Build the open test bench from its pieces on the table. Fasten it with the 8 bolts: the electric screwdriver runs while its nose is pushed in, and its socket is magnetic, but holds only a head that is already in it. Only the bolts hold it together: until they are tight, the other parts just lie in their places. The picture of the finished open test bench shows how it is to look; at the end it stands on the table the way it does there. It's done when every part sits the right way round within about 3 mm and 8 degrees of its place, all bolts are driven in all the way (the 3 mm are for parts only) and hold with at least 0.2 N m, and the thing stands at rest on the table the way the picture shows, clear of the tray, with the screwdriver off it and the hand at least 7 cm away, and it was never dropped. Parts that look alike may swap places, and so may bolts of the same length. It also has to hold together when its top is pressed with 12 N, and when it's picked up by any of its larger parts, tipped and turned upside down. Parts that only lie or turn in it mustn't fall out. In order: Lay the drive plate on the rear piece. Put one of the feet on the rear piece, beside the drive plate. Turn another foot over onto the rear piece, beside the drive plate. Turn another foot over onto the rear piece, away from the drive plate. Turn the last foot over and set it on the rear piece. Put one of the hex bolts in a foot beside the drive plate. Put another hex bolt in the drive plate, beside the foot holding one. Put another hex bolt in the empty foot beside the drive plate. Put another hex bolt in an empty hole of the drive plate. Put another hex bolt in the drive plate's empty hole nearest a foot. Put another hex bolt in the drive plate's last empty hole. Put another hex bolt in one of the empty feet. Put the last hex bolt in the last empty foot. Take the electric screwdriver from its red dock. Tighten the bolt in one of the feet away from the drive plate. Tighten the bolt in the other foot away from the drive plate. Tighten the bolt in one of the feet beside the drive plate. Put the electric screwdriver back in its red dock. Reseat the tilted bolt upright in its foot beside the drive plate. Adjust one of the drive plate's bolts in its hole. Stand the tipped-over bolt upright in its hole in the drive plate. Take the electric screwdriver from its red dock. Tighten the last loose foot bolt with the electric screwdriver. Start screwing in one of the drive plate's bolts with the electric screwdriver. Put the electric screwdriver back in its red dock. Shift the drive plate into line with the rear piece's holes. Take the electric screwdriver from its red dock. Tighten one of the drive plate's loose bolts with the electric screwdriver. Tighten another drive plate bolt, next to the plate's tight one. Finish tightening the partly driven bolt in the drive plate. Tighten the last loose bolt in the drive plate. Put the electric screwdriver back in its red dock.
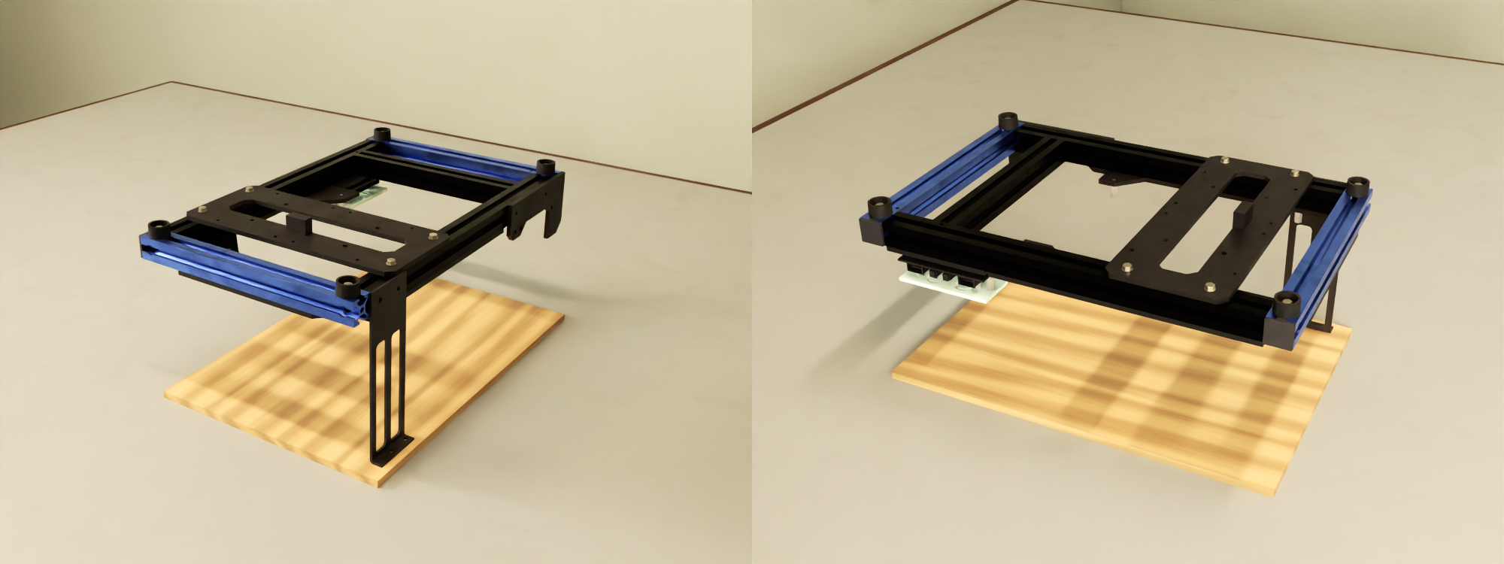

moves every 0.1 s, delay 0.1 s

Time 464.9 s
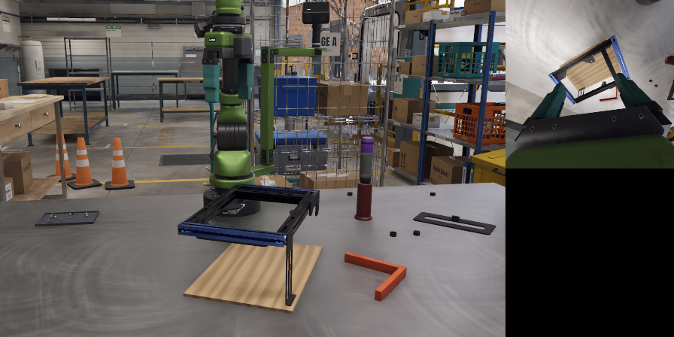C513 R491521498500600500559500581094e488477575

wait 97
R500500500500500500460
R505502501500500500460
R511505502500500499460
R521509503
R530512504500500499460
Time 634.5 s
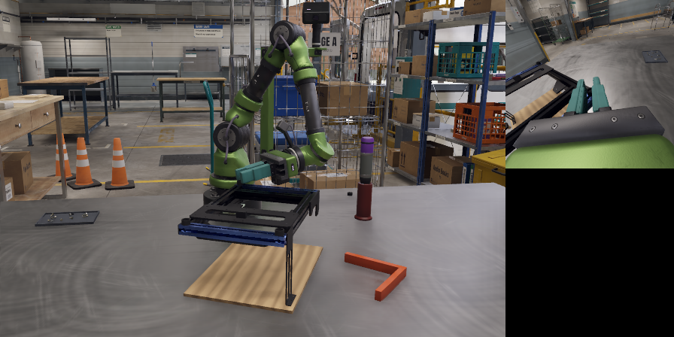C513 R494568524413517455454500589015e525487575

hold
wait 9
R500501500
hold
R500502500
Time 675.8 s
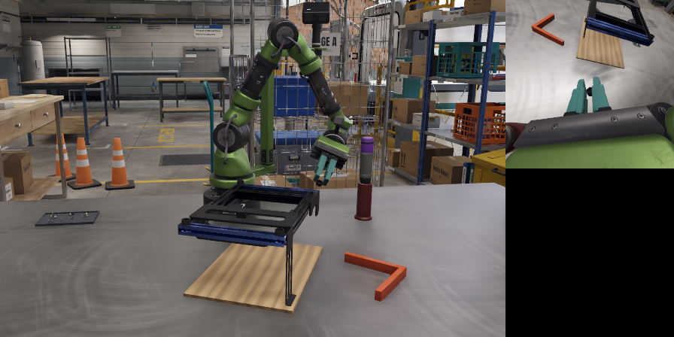C513 R546576551468552421408464513015e521484580

R486479461484503493500
R487478458484503492500
R487479455484502492500
R488481452484502491500
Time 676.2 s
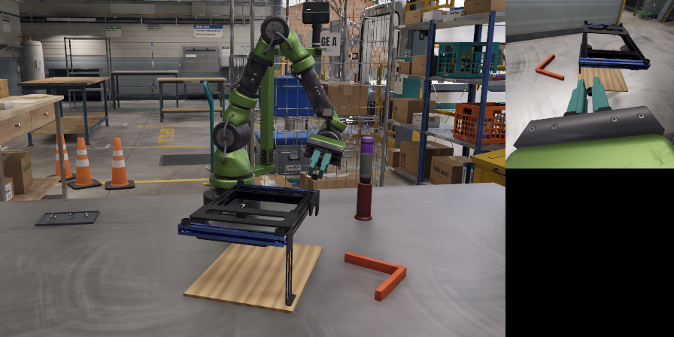C513 R540567533468535412406479525015e516482579

R490486454485501491500
R492493462489500493500
R494501472492500495500
R498508485
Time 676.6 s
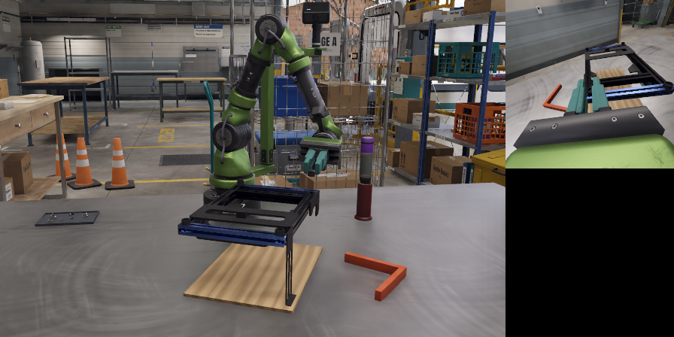C513 R535561514470520407405497530015e515482575

R501511495
R501510500500500500500
R501507501
hold
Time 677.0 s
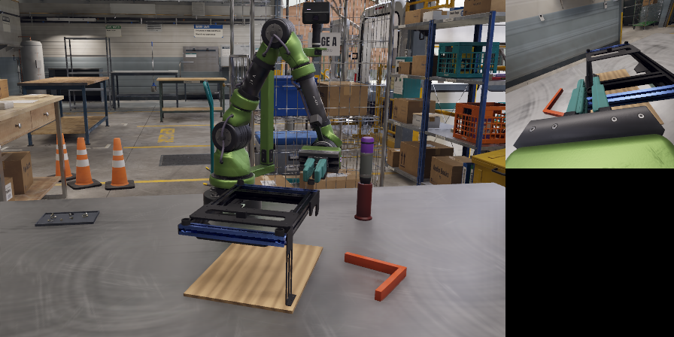C513 R535564510470517406405500530015e519485571

hold
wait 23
R501501500
R501503500
R501503500
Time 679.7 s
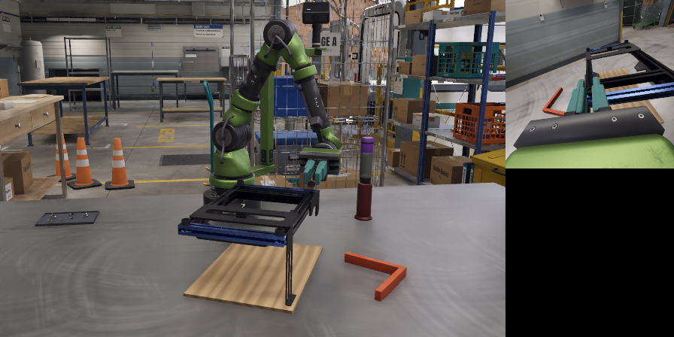C513 R535565510470517406405500530015e520485571

R501503501
R501503501
R501503500
R500503499
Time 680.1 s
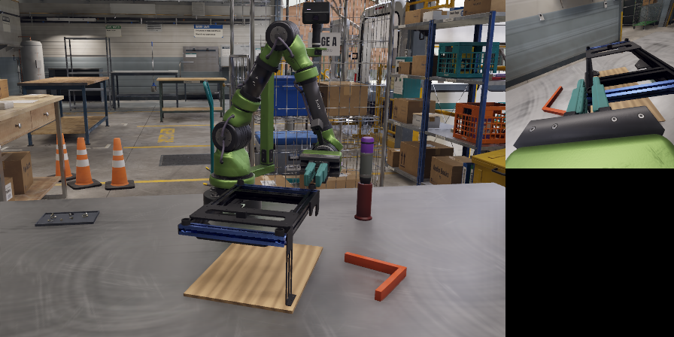C513 R536567510470517406405500530015e522486570

hold
hold
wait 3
R501500500
hold
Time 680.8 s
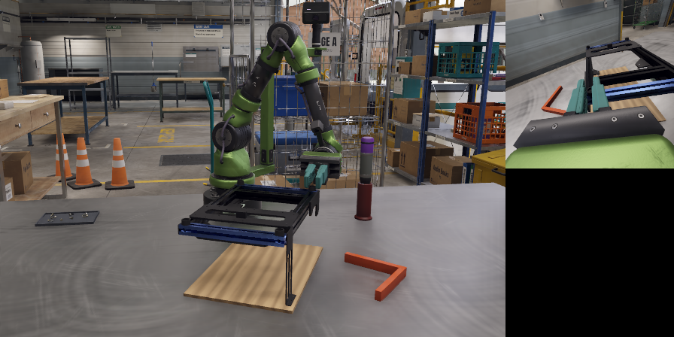C513 R536568510470517406405500530015e522486570

hold
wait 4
R500500501
hold
R500500501
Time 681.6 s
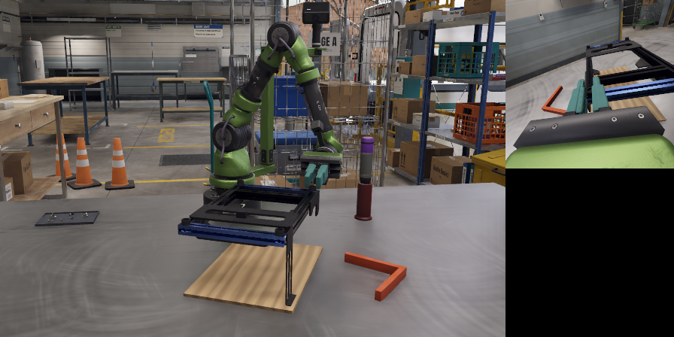C513 R536568510470517406405500530015e523487570

R500500501
hold
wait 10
R500500499
hold
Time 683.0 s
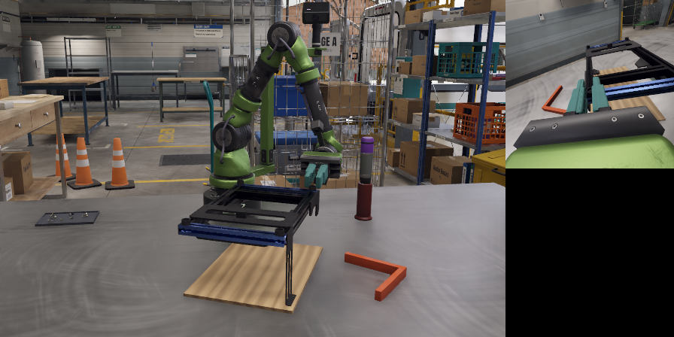C513 R536568510470517406405500530015e523486570

hold
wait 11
R500501500
hold
R500501500
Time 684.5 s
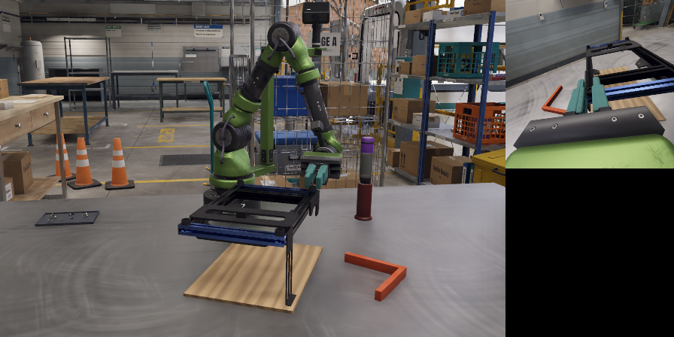C513 R536568510470517406405500530015e523487570

R500502500
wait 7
R500501500500500500515
R500501500500500500513
hold
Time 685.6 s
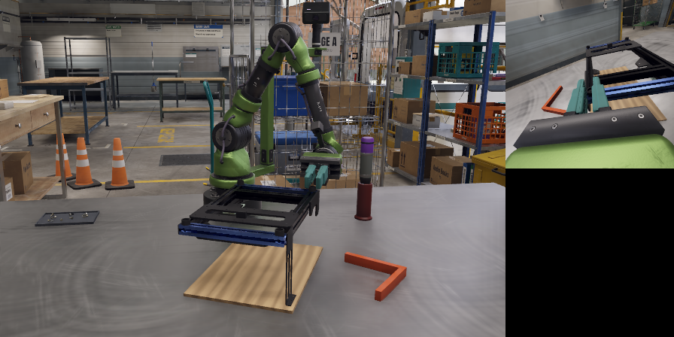C513 R536568510470516406405501530015e523487570

hold
hold
hold
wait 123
R500497500
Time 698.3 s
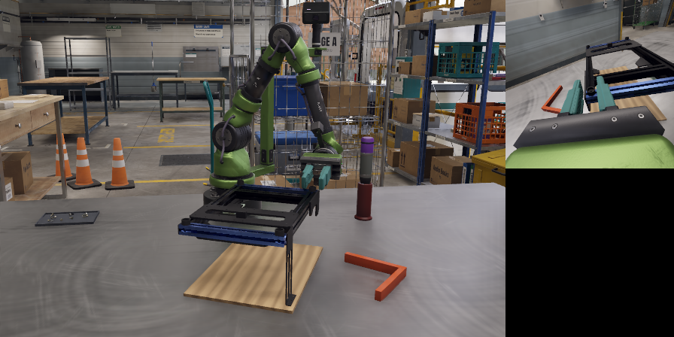C513 R536568510470517406405501530028e523487570

R500491500
R496487500500503500500
R486484500498507498500
R476484501496511497540
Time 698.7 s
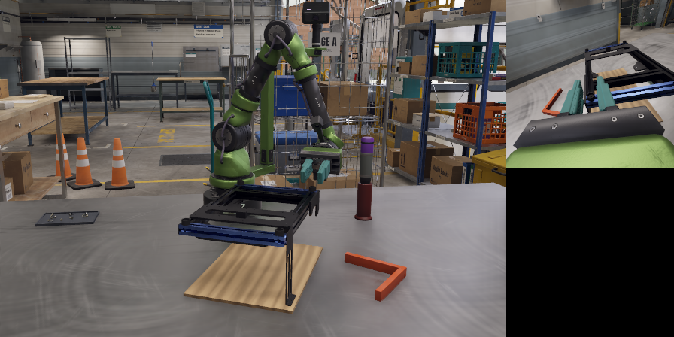C513 R534564510467516407406501533028e521485571

R468487502496515496540
R465490504496517495540
R463491506496517494540
R463491507496516494540
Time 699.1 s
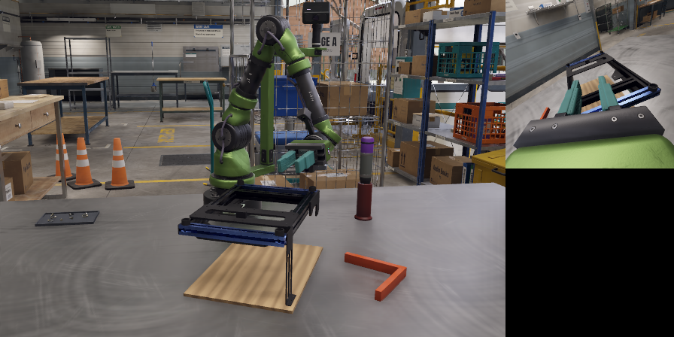C513 R520558511448514416416510553040e515483573

R462492506496516493540
R462493506497516492532
R462494507497516492500
R464496508497515491500
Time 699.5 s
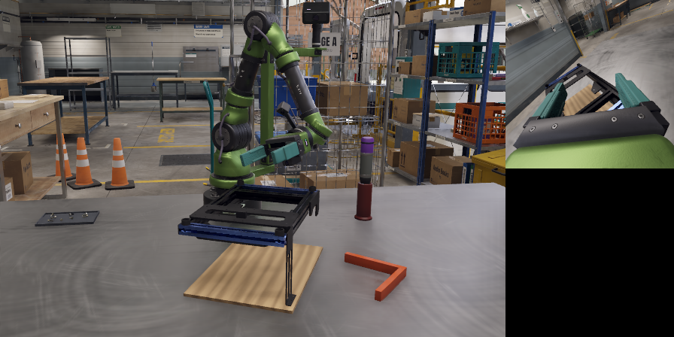C513 R503555514431517430433522571094e508480575

R465497508497515490500
R465497509498515490500
R465499509498514490500
R465501510498514490500
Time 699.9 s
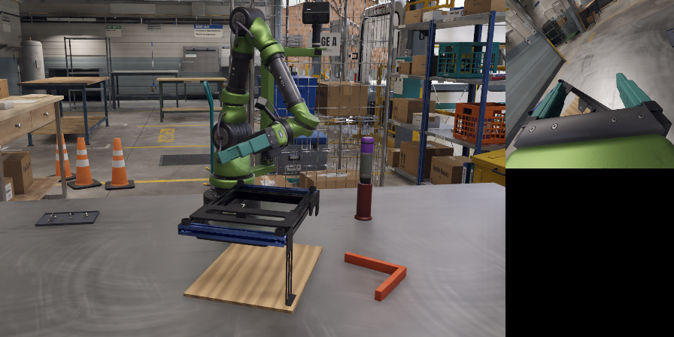C513 R487554518420526446456533583094e499477579

R466502510498514489500
R466503511497514488500
R465503512497513488500
R465502512498513488500
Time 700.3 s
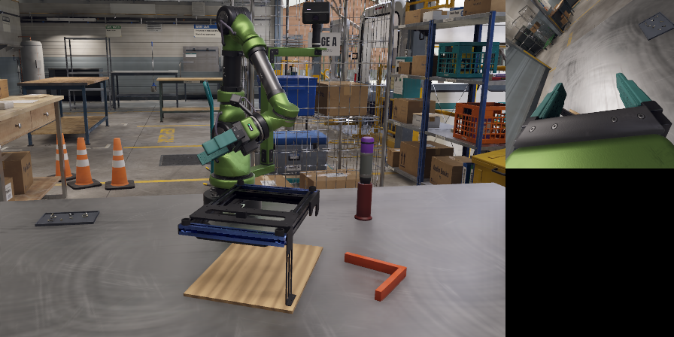C513 R471555522416539463481542589094e489476585

R466502511498512488500
R466503511497512488500
R466504512497512488500e490503523
R467505512498512487500
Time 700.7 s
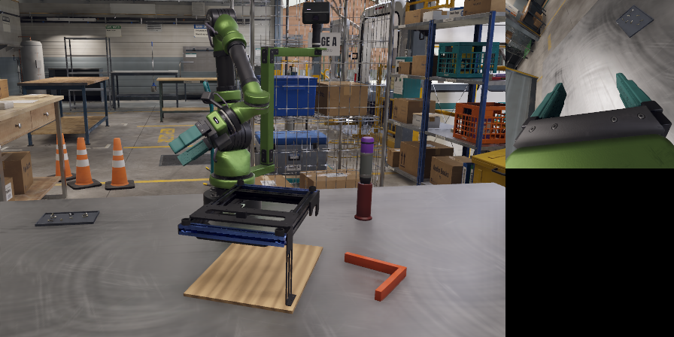C513 R456556527419554477506547588094e480476595

R467506512497512487500
R467507512497512487500
R467508512497511487500
R467508512496511487500
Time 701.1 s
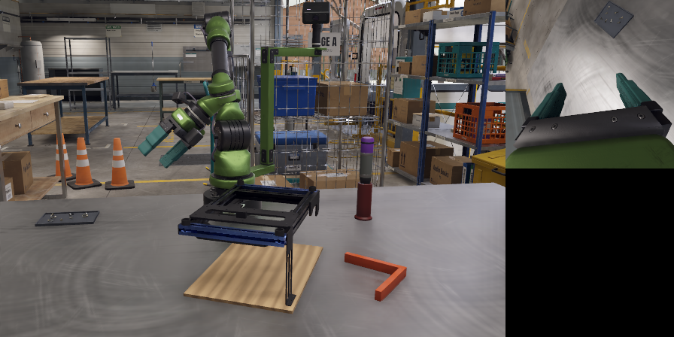C513 R441559532429569489532546583094e478478604

R467508513496512488500
R467507514497512488500
R467509514497511487500
R467511514496511487500
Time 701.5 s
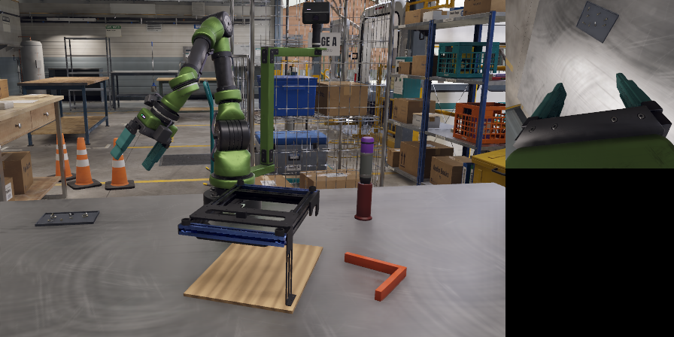C513 R426563538443582497555541573094e477478606

R468512513496512487500e497497484
R472512512497510489500
R479509510498507492500
R484507508498506494500
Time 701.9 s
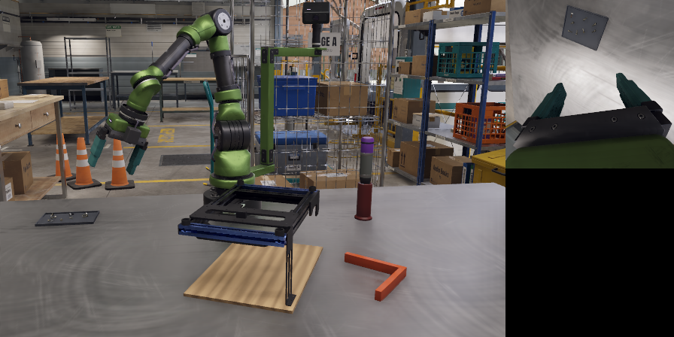C513 R413568544459591500573533560094e476477599

R485504506498506496500
R485504506498506496500e483503502
R479508509497508493500e459510521
R473514513497511489500
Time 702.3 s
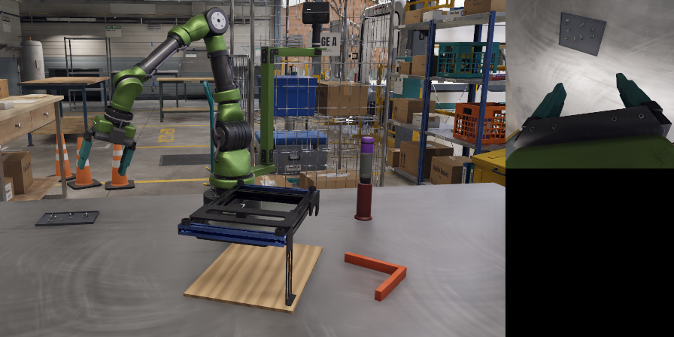C513 R406570547467594500580528552094e474477594

R469517517497512488500
R467519519497513488500
R467520519498514489500
R468520517498514489500
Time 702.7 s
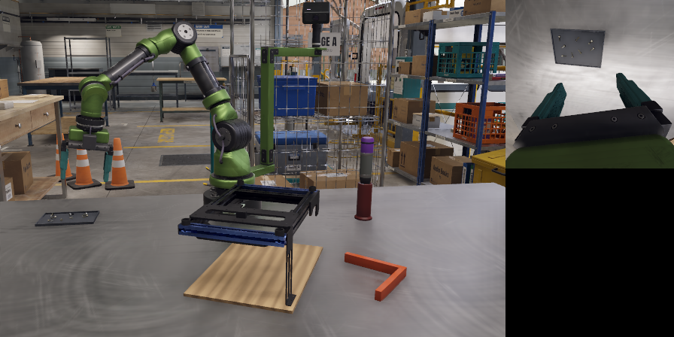C513 R391578554485599501593514534094e451486603

R472519516498512491500
R476517516499510493500
R483513512499507496500
R491511506500504498500
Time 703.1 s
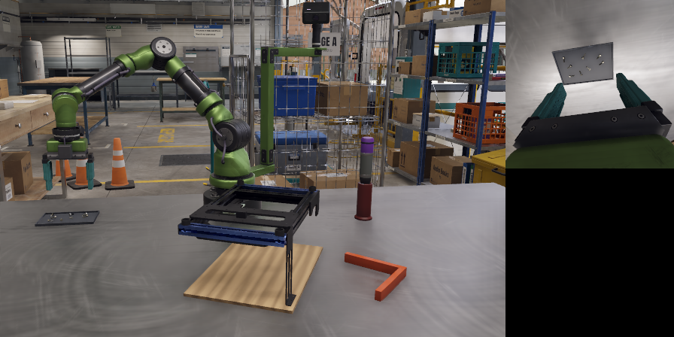C513 R380586561499600500599501517094e437497606

R496508503500502499500
R498506501
R499503500
hold
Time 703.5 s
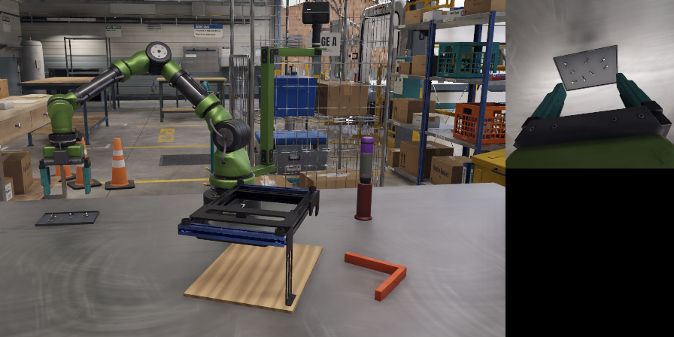C513 R378590562500600500599500515094e433500607

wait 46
R500500500500500500460
R500501500500501500460
R499502500500504500460
R498502500500507500460
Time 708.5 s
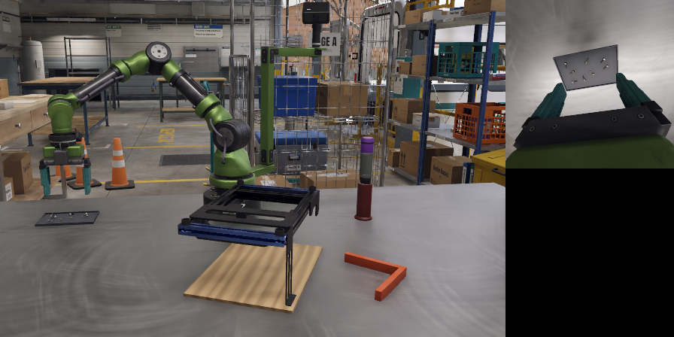C513 R378590562500600500599500514087e433501607

R497503500500510500460
R496505501500514500472
R496506501500517500500e495506501
R496506500500518500500
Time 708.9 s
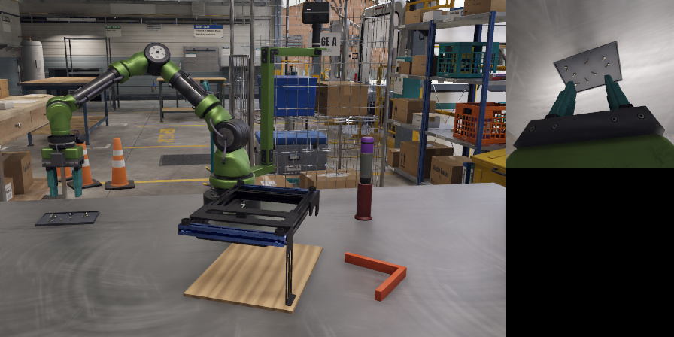C513 R377591562500600500600500498054e432501606

R496505501500518500500
R496505501499518500500
R495506501500518500500e495506502
R495506501500518500500e494510505
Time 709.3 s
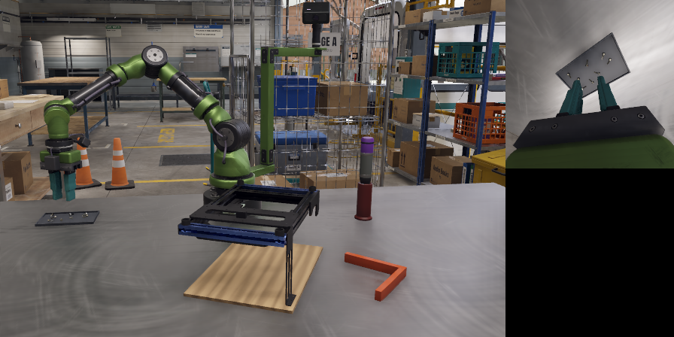C513 R375594562500600499596500471030e431503606

R496506502500518500500
R496505502500518500500
R495505501500518500500
R495505501500518500500e495507502
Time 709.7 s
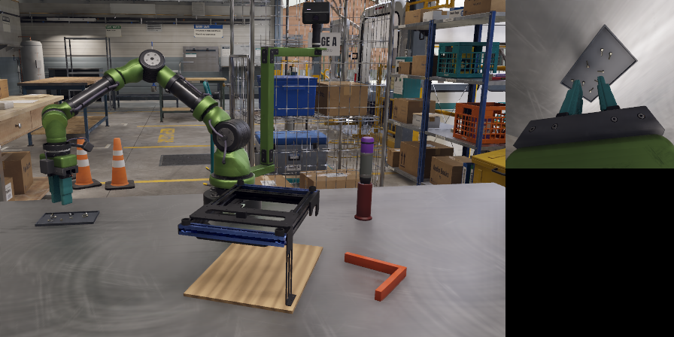C513 R373596563500600499584500445030e429506607

R496506501500518500500e495509505
R496506502500516500500
R497504501500513500500
R498503500500510500500
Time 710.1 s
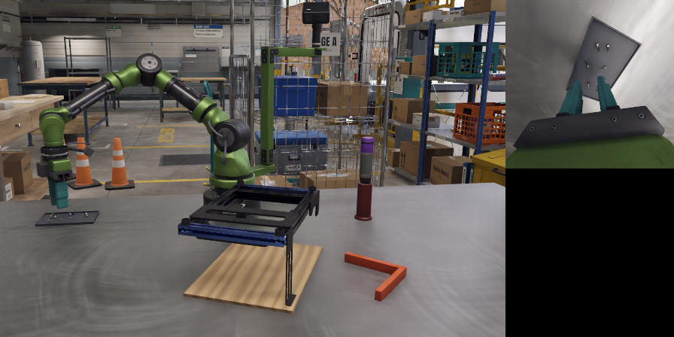C513 R371599564500600500566500425030e427509607

R498504501500507500500
R499504501500504500500
R501504501500502500500
R501504500
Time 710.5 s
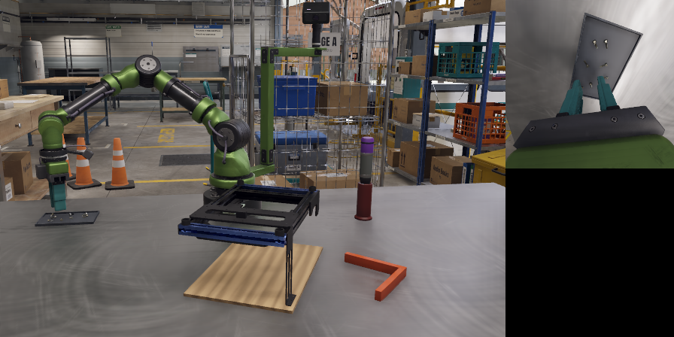C513 R370600564500600499557500418030e426510607

hold
R500500500
hold
hold
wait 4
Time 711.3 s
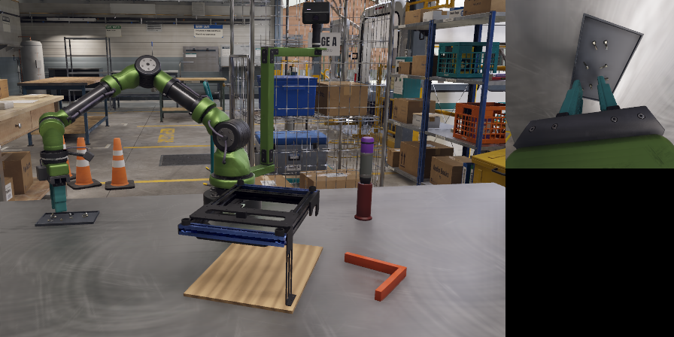C513 R370601564500600500556500417030e426510607

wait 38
R500500500500500500483
hold
R499501500
R499503500
R500504500501499500500
R500505500501498500500
